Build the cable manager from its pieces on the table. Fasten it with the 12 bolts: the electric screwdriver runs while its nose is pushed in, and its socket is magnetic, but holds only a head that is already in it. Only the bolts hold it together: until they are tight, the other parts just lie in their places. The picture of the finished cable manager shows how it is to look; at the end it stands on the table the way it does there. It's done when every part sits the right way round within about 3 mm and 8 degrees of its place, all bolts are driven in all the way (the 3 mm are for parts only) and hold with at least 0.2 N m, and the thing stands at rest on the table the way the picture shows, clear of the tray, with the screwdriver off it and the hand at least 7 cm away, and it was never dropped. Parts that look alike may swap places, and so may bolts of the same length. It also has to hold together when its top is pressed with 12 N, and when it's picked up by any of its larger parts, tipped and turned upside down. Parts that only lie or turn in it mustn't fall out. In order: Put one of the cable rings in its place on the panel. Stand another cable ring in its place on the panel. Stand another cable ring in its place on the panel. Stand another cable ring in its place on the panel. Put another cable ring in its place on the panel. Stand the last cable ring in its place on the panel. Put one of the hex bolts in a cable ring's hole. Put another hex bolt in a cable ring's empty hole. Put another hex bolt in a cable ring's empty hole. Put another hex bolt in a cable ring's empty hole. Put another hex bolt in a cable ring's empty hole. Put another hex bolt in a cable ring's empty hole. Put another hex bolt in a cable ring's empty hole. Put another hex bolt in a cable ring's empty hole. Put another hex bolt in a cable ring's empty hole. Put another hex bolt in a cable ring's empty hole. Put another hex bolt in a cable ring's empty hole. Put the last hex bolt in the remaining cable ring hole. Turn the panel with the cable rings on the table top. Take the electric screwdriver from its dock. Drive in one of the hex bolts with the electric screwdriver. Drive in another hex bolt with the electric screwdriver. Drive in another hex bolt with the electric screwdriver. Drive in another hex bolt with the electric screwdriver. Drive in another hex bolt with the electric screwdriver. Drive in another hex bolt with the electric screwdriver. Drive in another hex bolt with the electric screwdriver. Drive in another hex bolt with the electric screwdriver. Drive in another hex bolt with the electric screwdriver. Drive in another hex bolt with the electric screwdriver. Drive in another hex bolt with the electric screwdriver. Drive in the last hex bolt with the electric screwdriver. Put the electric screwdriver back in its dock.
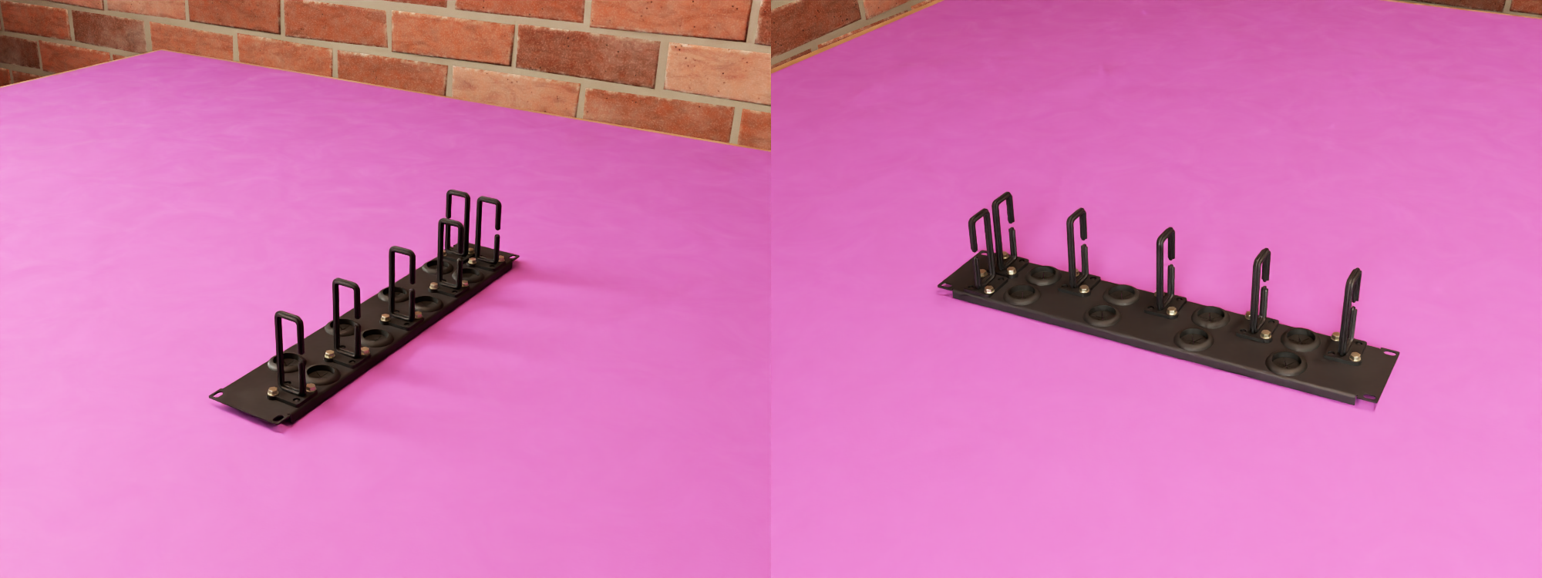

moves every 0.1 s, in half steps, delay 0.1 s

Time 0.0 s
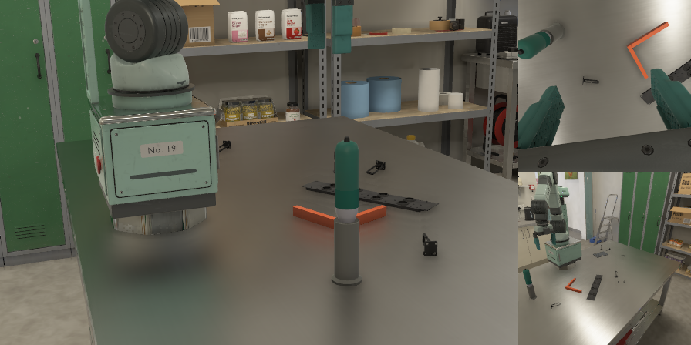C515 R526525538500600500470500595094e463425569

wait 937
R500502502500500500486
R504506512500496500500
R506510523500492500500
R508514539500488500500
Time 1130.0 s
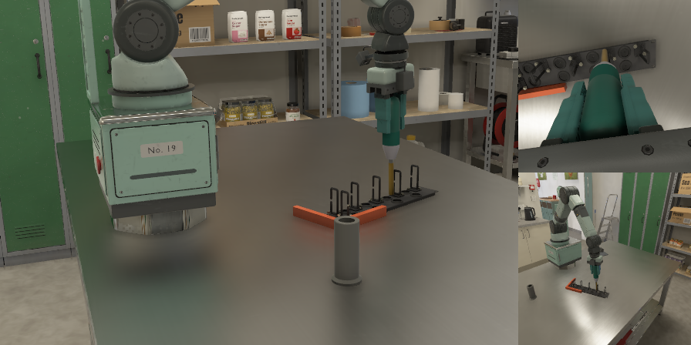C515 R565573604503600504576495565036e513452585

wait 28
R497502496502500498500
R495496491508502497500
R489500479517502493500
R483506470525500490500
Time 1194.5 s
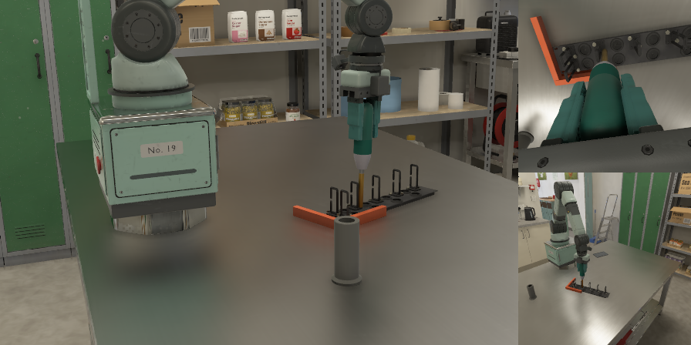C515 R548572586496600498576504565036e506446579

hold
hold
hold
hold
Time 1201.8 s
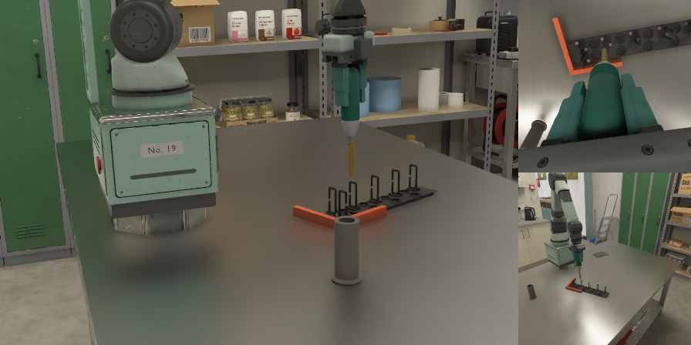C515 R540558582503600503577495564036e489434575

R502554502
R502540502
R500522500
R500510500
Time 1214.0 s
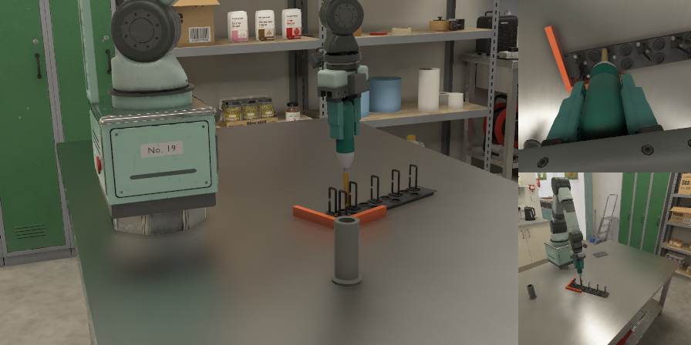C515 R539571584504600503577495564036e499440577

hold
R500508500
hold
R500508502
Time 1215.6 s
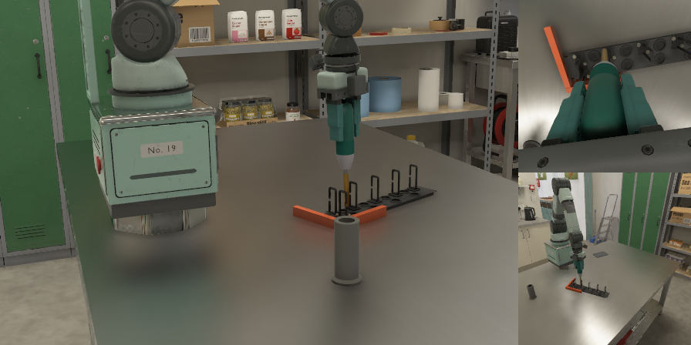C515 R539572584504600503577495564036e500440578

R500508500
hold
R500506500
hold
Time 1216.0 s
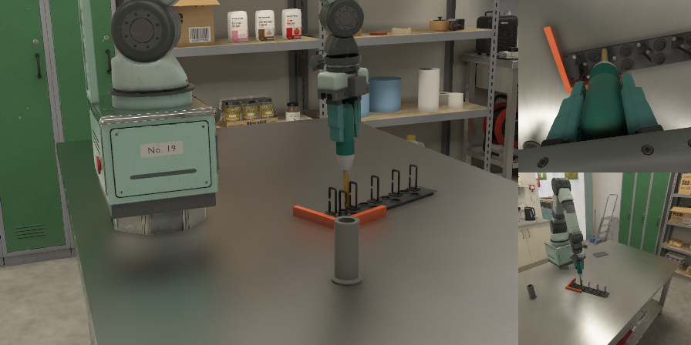C515 R539572584503600503577496564036e500441577

hold
hold
hold
R500508500
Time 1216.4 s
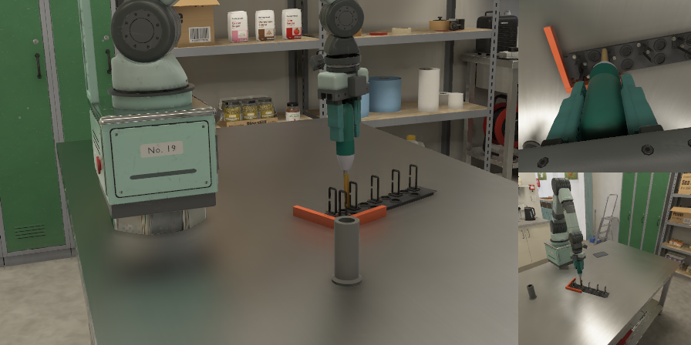C515 R539572584503600503577496564036e500441577

hold
hold
hold
hold
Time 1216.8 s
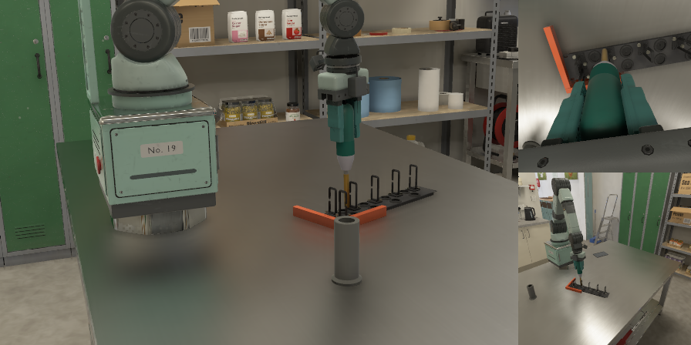C515 R539572584503600503577496564036e500441577

hold
hold
hold
hold
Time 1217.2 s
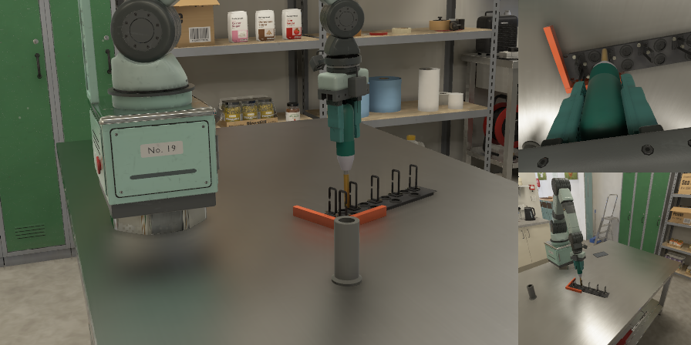C515 R539572584503600503576496565036e500441577

R500506498
hold
hold
hold
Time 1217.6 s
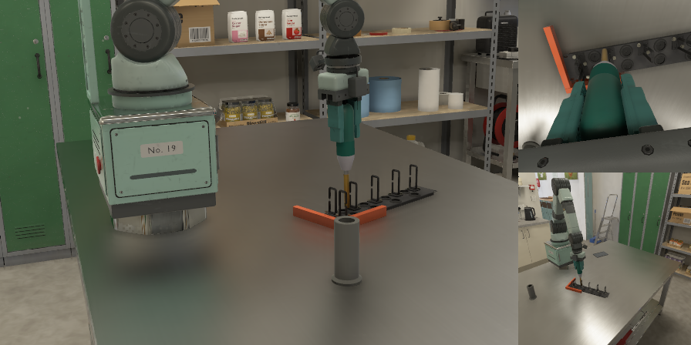C515 R539572584503600503576495564036e500441577

hold
hold
hold
hold
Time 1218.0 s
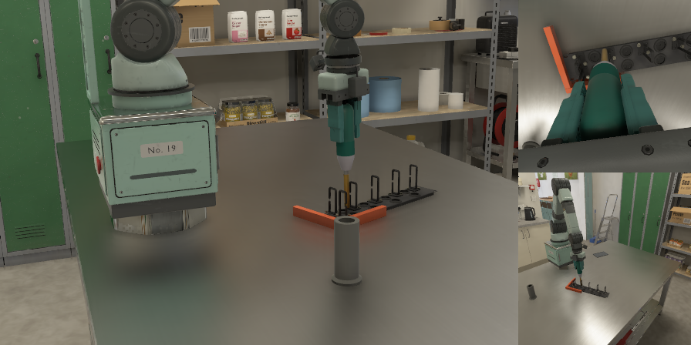C515 R539572584503600503576495564036e500441577

hold
hold
hold
hold
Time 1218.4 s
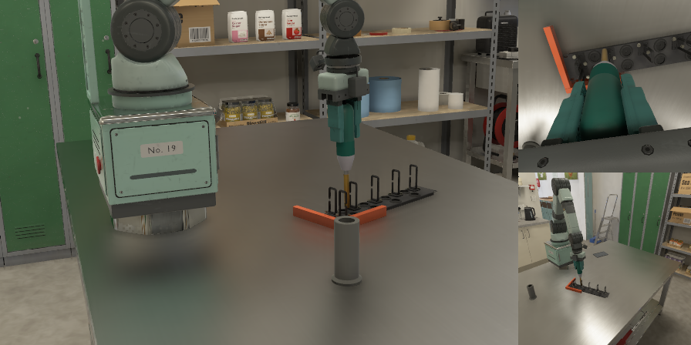C515 R539572584503600503576495564036e500441577

hold
hold
hold
hold
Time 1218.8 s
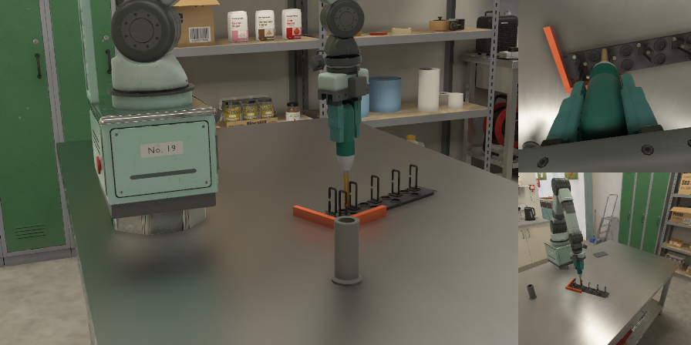C515 R539572584503600503576495564036e500441577

hold
hold
hold
hold
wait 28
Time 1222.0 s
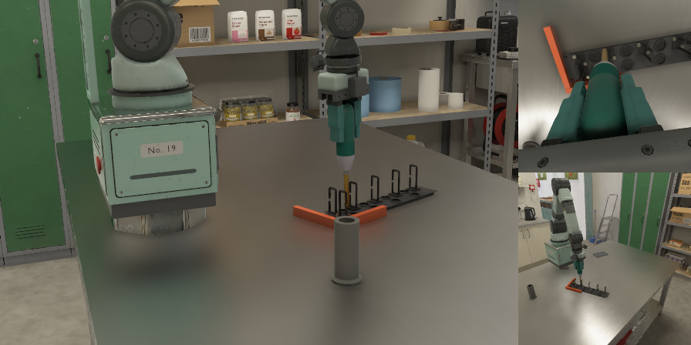C515 R539572584503600503576495564036e500441577

hold
hold
hold
hold
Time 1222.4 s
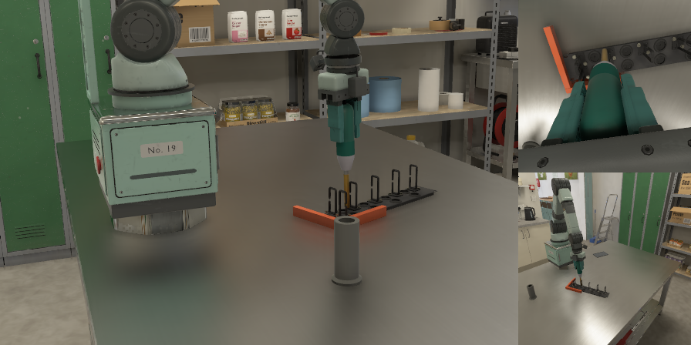C515 R539572584503600503577495564036e500441577

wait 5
R500504498502500500500
R497500494506500497500
R494496487511500494500
R490502475521500493500
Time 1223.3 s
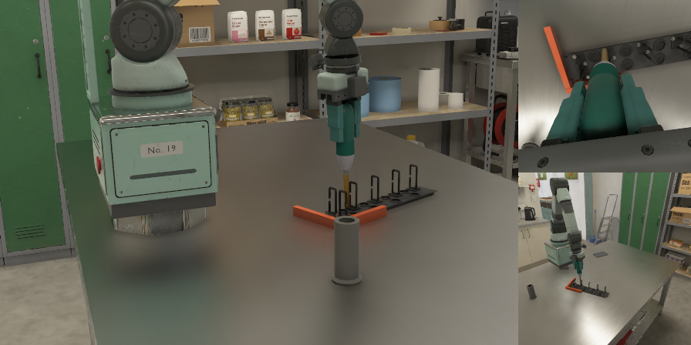C515 R538572582505600508576491564036e499440572

R487510466527500490500
R486514460529500490500
R487516457529500490500e475538362
R486516460529500490500
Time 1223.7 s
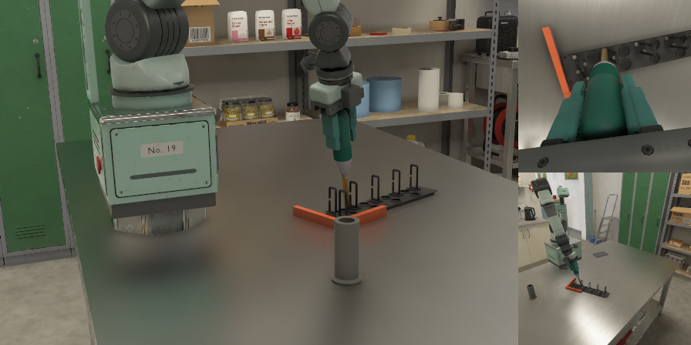C515 R536573574513594532574470560036e494446540

R486516464523500488500
R488506474515502492500
R492494487
R496484503488500504500
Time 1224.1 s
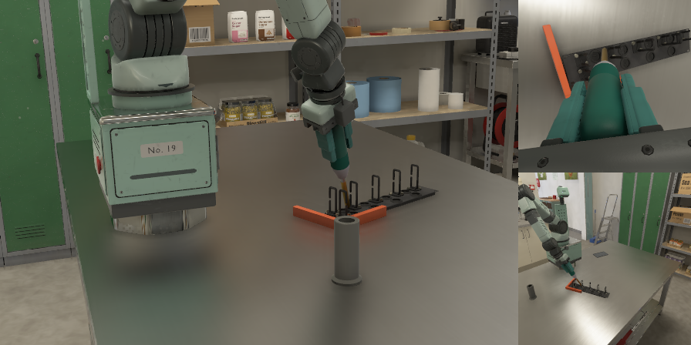C515 R533575569519588543573458554036e486453522

R500476512479500509500
R505472517472500512500
R507470519468500513500
R511474517468498515500
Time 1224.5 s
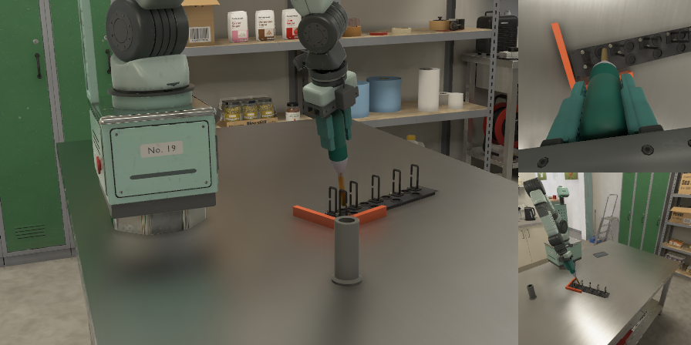C515 R534570572511596525575476561036e491441548

R514482514468500517500e523480622
R514492512468500517500
R514498510472500514500
R509502507481500511500
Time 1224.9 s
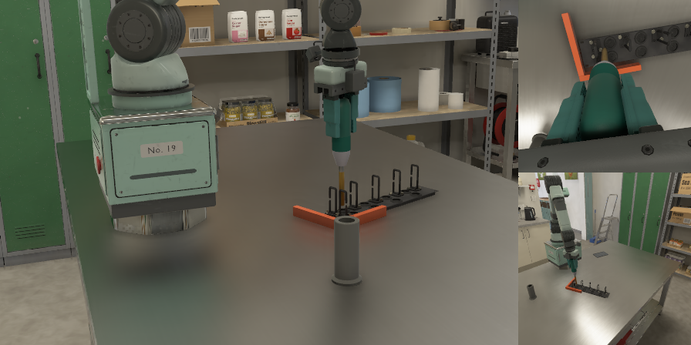C515 R537568575499600502577499564036e496438571

R504502501489500506500
R502502500
hold
R500498500
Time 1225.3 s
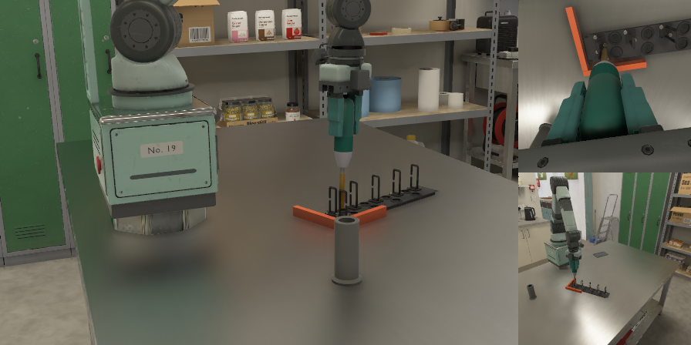C515 R537568575497600497576504564036e498439575

hold
R500498500
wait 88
R498498502
R497498505
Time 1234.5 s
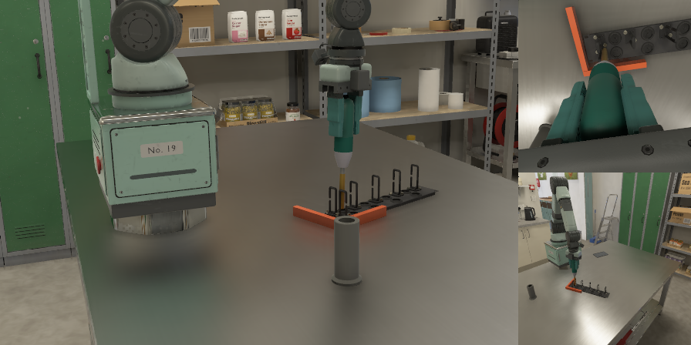C515 R537568575497600497576504564036e498439575

R495498507
R495500509
R497502507
R500502502
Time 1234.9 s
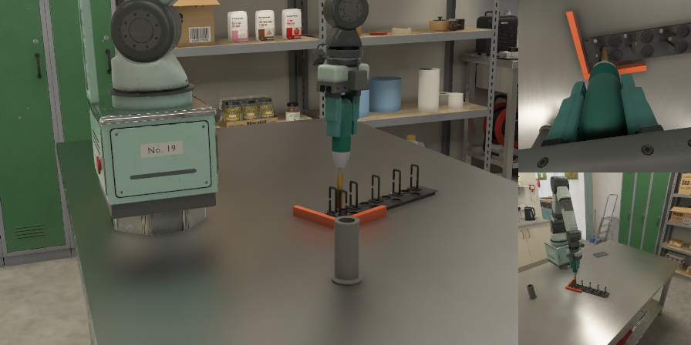C515 R536569577497600497576504564036e498439576

R500502502
R500504502
R500504500
R500504500
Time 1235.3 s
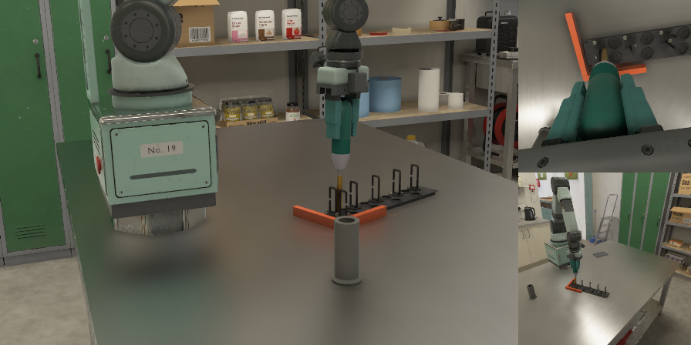C515 R536570577497600497576504564036e499440576

R500504500
R500506502
R500508500
R500508500
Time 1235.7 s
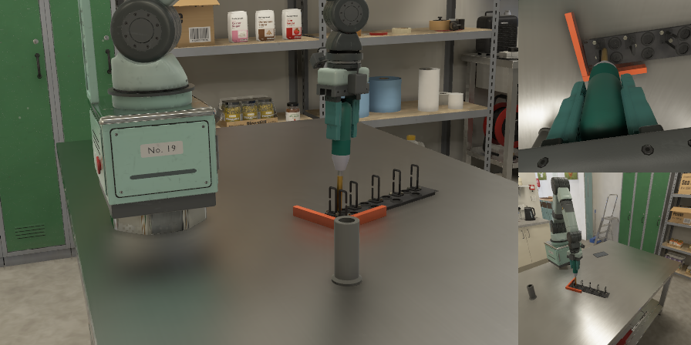C515 R536570577496600497576505564036e499440576

R500508500
hold
R500508500
hold
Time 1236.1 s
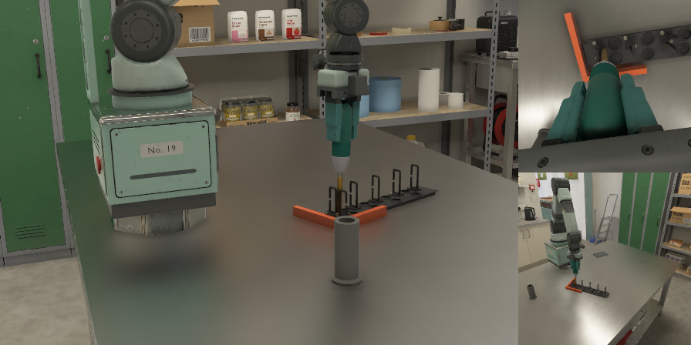C515 R536571577496600497576505564036e500441576

R500508500
hold
R500508502
hold
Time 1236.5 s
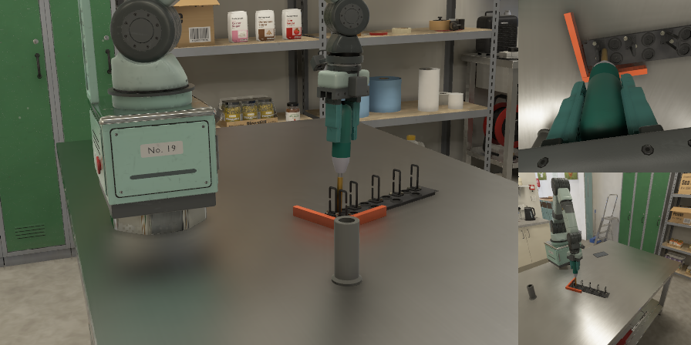C515 R536571577496600497577505564036e500441576

hold
hold
hold
hold
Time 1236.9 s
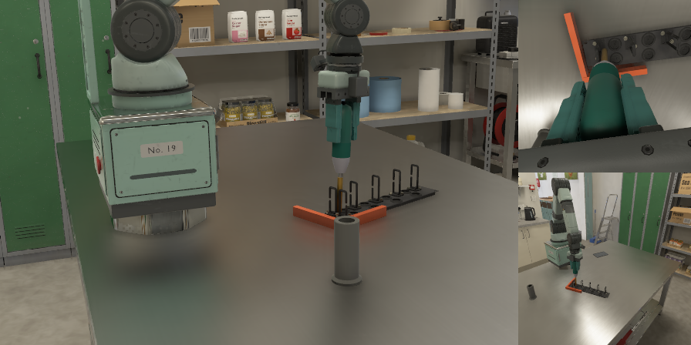C515 R536572577496600497576505564036e500441577

R500506500
hold
hold
hold
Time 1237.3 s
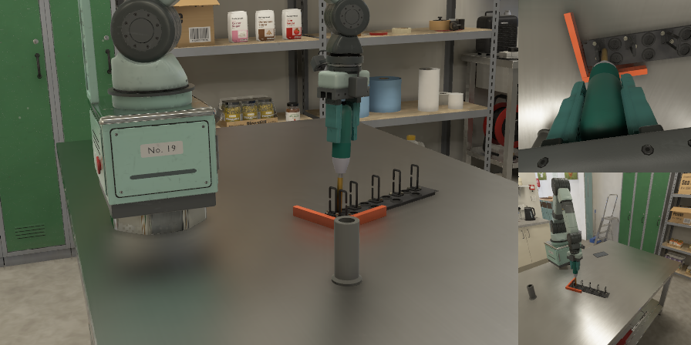C515 R536572577496600497576505564036e500441576

hold
hold
R502508500
R502510500
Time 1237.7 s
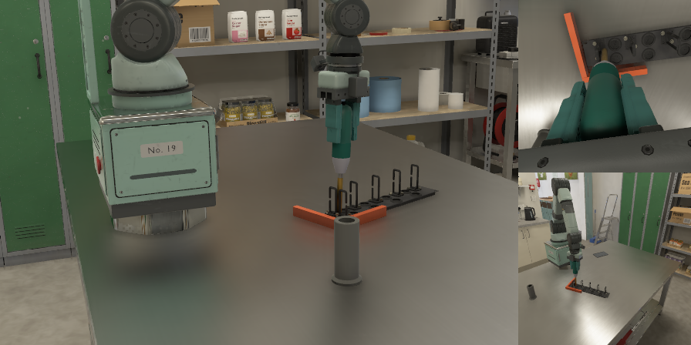C515 R536572577496600497576505564036e500441576

hold
R500508500
hold
hold
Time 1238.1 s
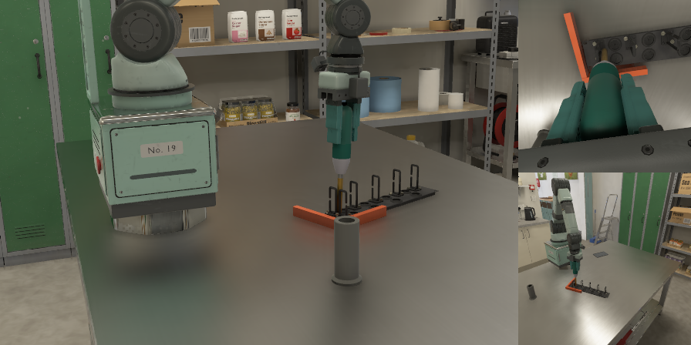C515 R536572577496600497576505564036e501441576

hold
hold
hold
R502508500
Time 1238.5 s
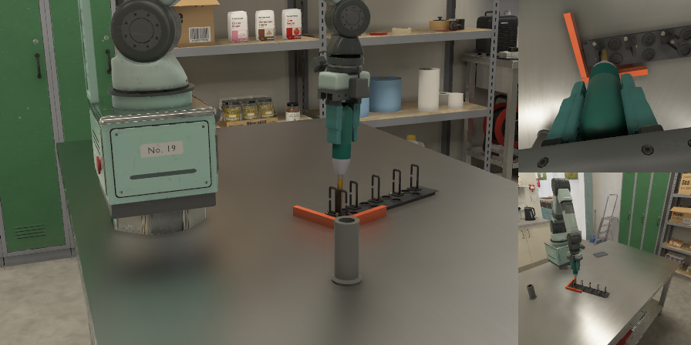C515 R536572577496600497576505564036e501441576

hold
hold
R500508500
hold
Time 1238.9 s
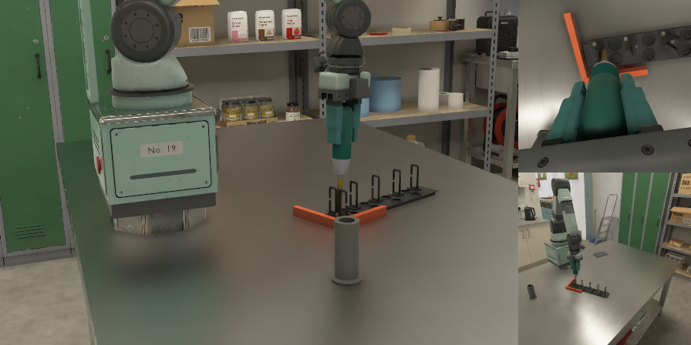C515 R537572577495600497576505564036e501442576

hold
hold
R502508498
hold
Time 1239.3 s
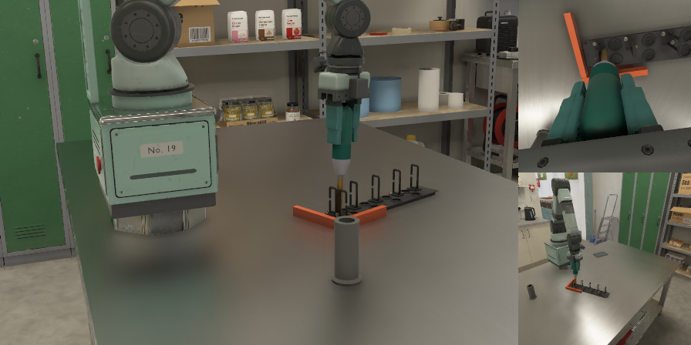C515 R536572577496600497576505565036e501441576

hold
R500508500
hold
hold
